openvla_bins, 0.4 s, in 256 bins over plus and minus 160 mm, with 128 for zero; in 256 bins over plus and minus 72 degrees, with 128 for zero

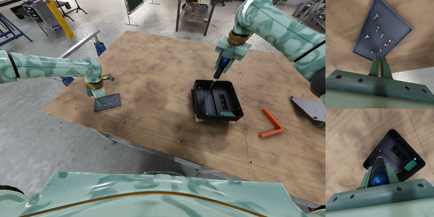R 279 -192 518, 0 53 85, 76 55 -34, 35. L -343 -28 597, -23 66 72, 61 67 -42, 8. Base. Head 3 58. Camera 530, 0 -53 -85

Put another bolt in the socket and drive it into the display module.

128 126 126 128 128 128 59 128 128 128 128 128 128 20 128 128 128 128 128
